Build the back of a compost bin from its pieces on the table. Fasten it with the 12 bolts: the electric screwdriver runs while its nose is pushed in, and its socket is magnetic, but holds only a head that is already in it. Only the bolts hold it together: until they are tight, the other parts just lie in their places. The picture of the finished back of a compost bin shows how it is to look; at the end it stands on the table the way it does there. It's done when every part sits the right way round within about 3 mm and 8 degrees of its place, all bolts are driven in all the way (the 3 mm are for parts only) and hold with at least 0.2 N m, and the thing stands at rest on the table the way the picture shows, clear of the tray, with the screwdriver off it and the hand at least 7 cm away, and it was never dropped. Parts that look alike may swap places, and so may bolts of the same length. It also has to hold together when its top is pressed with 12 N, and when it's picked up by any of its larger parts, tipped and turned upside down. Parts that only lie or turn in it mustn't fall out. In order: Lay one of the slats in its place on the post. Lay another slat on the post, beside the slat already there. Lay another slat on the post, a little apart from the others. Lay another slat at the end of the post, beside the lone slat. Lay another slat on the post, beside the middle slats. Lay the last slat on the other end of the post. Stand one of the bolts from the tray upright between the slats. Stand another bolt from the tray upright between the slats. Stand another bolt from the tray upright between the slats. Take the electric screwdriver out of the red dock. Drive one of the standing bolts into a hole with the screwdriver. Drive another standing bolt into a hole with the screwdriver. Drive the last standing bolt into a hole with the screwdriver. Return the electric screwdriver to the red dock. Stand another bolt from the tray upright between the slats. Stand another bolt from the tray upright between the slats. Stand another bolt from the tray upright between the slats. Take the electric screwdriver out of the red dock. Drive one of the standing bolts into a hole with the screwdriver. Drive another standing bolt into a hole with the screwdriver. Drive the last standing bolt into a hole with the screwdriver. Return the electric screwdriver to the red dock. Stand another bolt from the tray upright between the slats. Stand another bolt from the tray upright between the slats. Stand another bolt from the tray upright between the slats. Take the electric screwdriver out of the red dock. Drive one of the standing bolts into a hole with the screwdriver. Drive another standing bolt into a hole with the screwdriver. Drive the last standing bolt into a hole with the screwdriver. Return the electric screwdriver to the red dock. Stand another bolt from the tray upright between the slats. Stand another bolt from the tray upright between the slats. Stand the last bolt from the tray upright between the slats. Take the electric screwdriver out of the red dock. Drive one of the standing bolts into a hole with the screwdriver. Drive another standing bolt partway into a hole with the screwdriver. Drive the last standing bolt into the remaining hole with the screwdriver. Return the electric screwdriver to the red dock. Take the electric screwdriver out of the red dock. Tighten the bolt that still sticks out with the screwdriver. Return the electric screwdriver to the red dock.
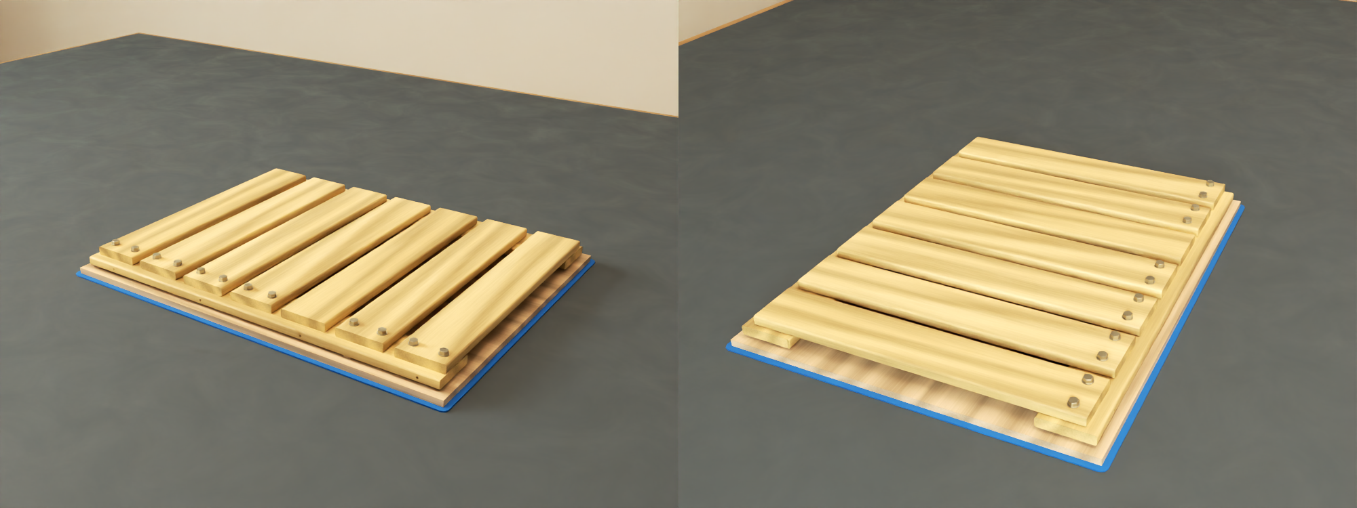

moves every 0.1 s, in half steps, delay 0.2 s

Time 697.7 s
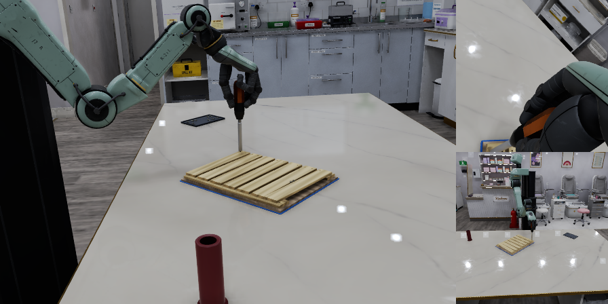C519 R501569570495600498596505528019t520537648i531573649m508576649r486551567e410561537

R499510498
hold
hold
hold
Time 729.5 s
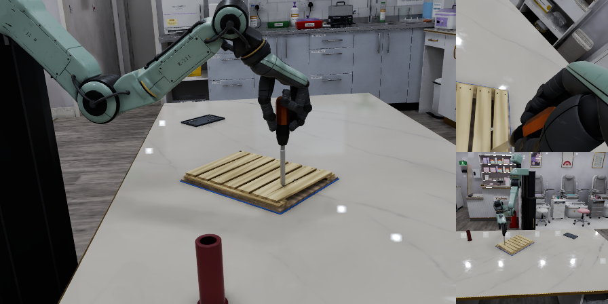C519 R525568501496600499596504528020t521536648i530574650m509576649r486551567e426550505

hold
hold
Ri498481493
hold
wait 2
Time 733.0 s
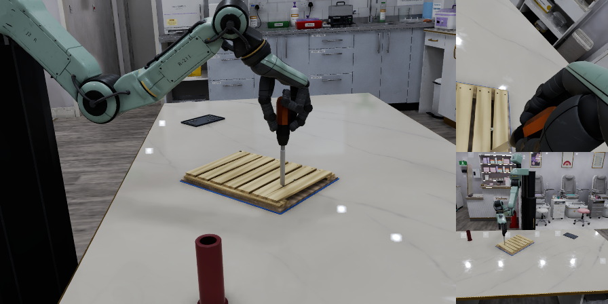C519 R525568501496600499596505528019t520537648i531573650m507577649r486551567e426550505

Rm500478489
hold
Rt504537484
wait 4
Rt503538484
hold
hold
Ri497481492
hold
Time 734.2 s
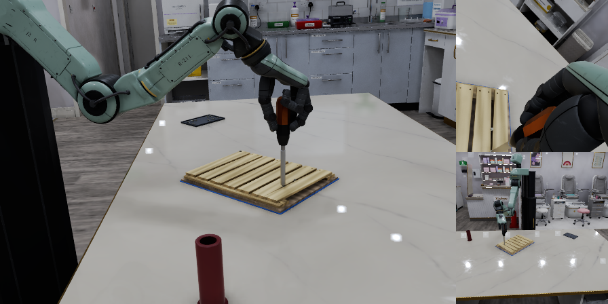C519 R525568501496600499596505528019t520537648i531573650m507577649r486551567e426550505

hold
hold
hold
hold
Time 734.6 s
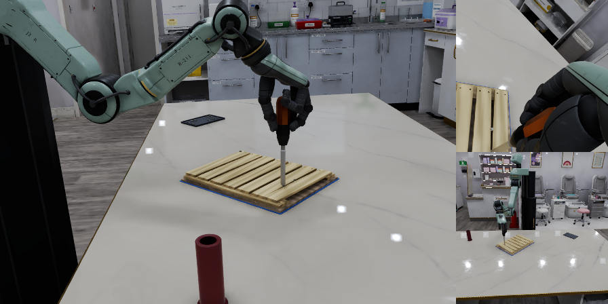C519 R525568501496600499596505528019t519537648i531573649m507577649r486551567e426550505

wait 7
R501498502
R502496503
R501496504
R500498503
hold
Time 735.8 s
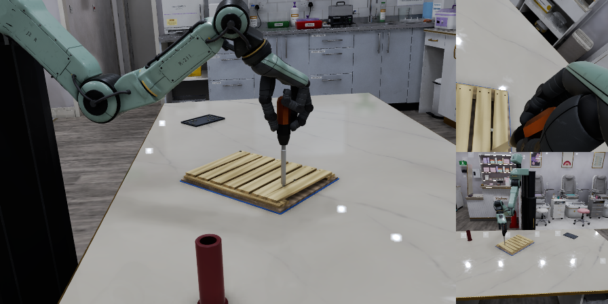C519 R525568502496600499596505528019t519537648i531573649m507577649r486551567e426550506

R500498500
hold
hold
R498496501
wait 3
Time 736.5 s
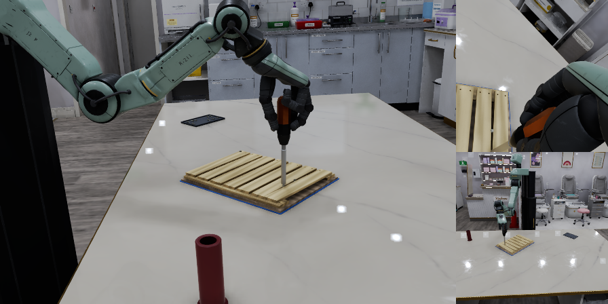C519 R525568502496600499596504528019t519537648i531573649m507577649r486551567e426550506

R500498500
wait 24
Ri496481492
hold
hold
hold
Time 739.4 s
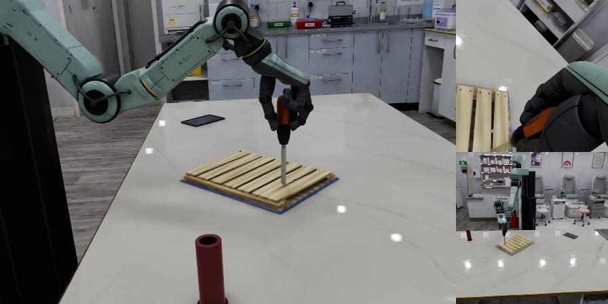C519 R525568502496600499596505528019t519537648i530573649m507577649r486551567e427550506

Ri498481493
hold
hold
R500500500
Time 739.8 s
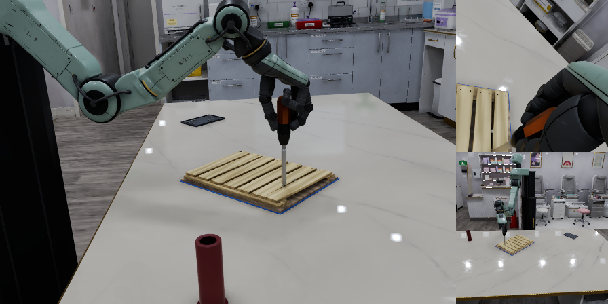C519 R525568502496600499596505528019t519537648i529574649m507577649r486551567e427550506

R500504500e500512500
R498508501
R500506500t503537484
hold
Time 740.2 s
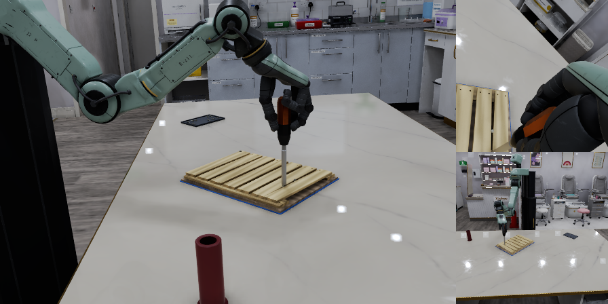C519 R525569502496600499596504528019t519537648i529574650m507577649r486551567e427551506

hold
hold
hold
hold
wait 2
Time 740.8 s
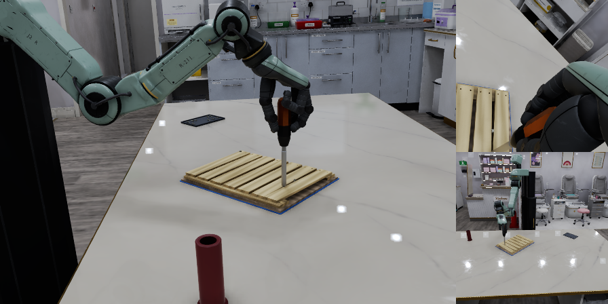C519 R525569502496600499596504528019t519537648i529574650m507577649r486551567e427551506

hold
R497504500m500479490
R497506500
hold
R500506500
R500508500
hold
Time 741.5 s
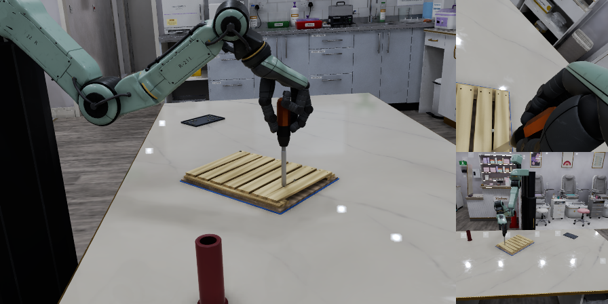C519 R525569502496600499596504528019t519537648i529574650m507577649r486551567e426551506

R499508498
hold
R500508500
Rt502537484
R498510501
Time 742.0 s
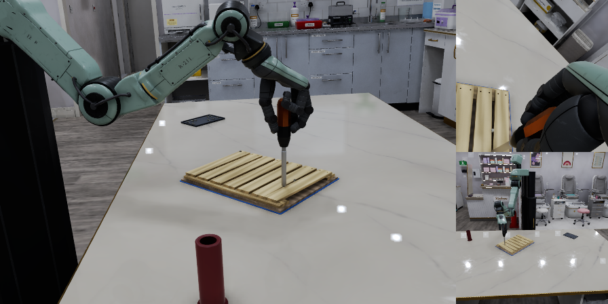C519 R525569502496600499596504528019t519537648i529574650m507577649r486551567e426551506

Rt504537485m500478490
Rt506538485
Rt507538485i498483493
hold
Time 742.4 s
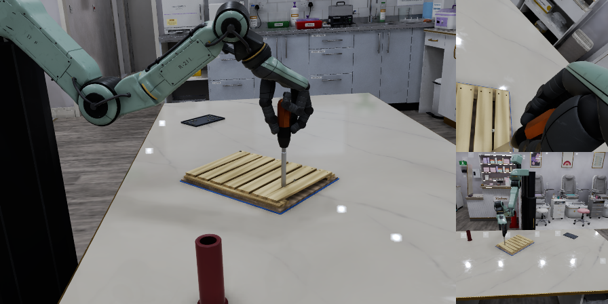C519 R525570502496600499596504528019t515536648i529572649m508577649r486551567e426552506

R500500500t508538484m499478490
R501494502
R504494505
R506492508t506539484m499479490
R505488506
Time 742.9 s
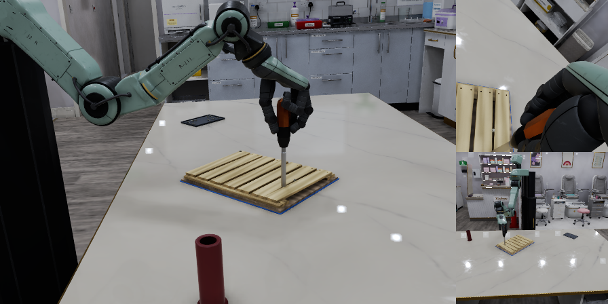C519 R526569503495600499596505528020t518536648i530572649m508577649r486551567e427551506

R504484505
R502476503
R503472500
R506472498
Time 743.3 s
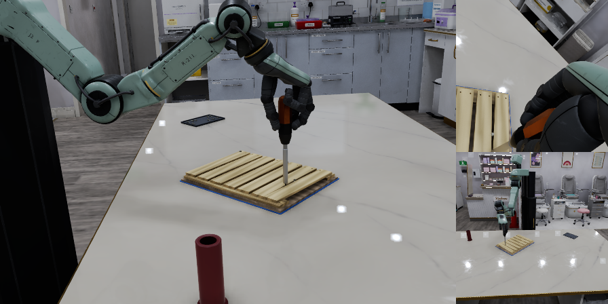C519 R527567504495600499596505528020t519536648i530572649m508576649r486551567e429550506

R512476496
R512484496
hold
hold
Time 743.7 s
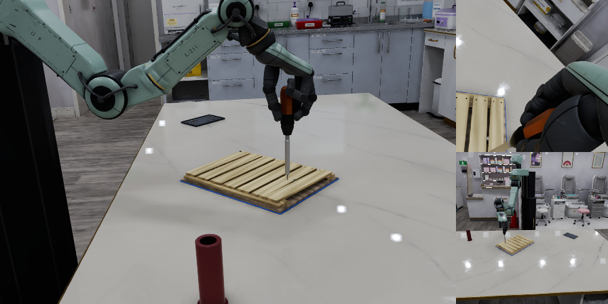C519 R529561503496600499596504528020t519536648i530572649m508576649r486551567e432547506

hold
hold
Rt505539484
hold
hold
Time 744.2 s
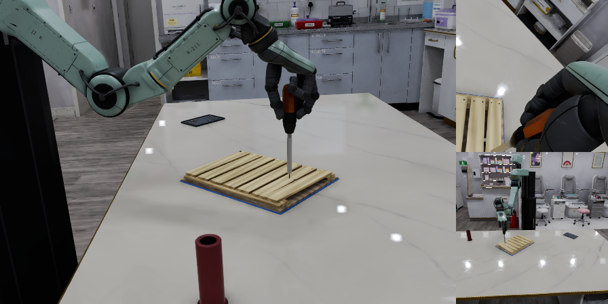C519 R529562503496600499596505528020t519536648i530572649m508576649r486551567e432547506

hold
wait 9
Rt506539484
hold
hold
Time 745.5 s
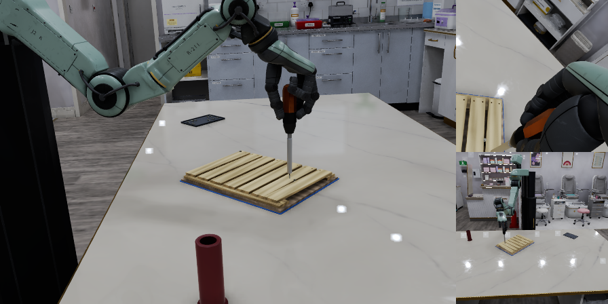C519 R529562503496600499596505528020t519536648i530572649m508576649r486551567e432547506

Rt504539484
hold
hold
hold
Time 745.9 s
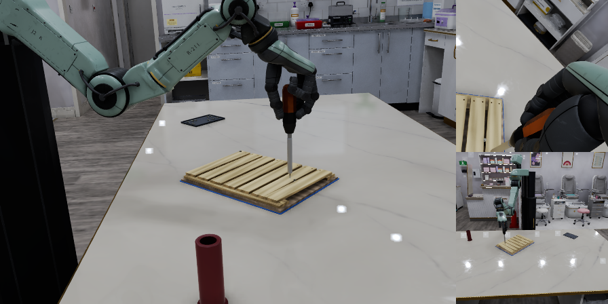C519 R529562503496600499596505528020t521536649i530573649m508576649r486551567e432547506

Rt503539484
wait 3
Rt502539484
R498498501
R493498518
R486500538m499480491
R476500558
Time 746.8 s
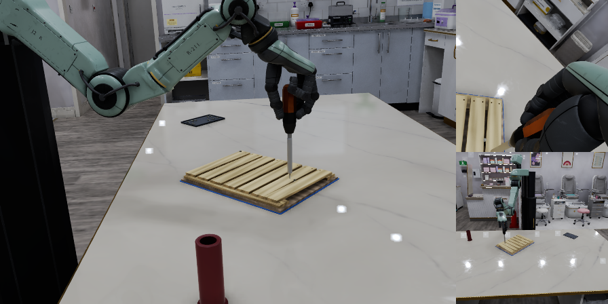C519 R529562504496600499596504528020t520536649i530573649m508576649r486551567e431547506

R470498573
R468496580
R469498579500500500500
R471500580
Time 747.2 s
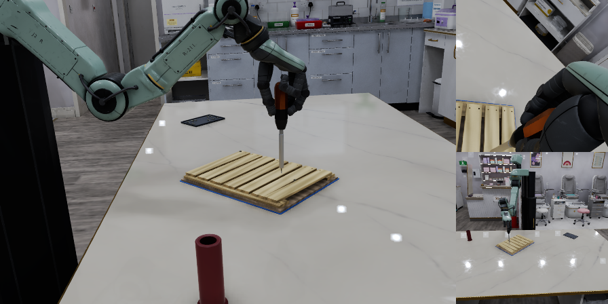C519 R523562518496600499596504528020t520536649i530573649m508576649r486551567e427552514

R471500580500500500500
R470498583
R470496583
R469498581502500499500
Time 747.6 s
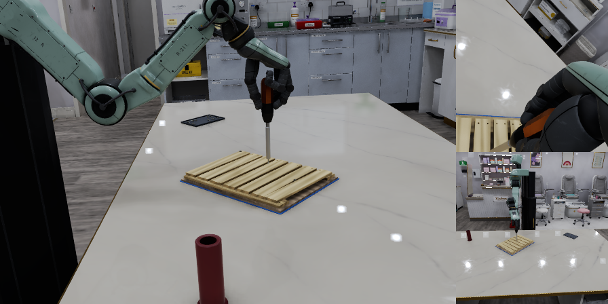C519 R517562536496600499596504527019t520536649i530573649m508576649r486551567e423556523

R468500580
R467500578
R469498574
R478498560
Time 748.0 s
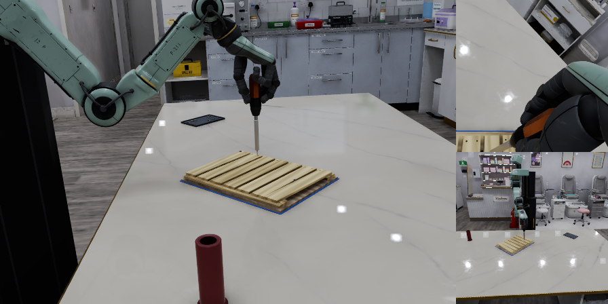C519 R510562554497600499596503527019t520536649i530573649m508576649r486551567e418559531

R484500542
R490500520
R496498505
hold
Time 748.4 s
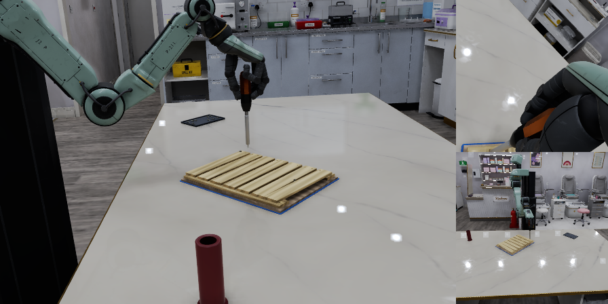C519 R506562566497600499596503527019t520536649i530573649m508576649r486551567e416559536

hold
hold
hold
Rt502539483
hold
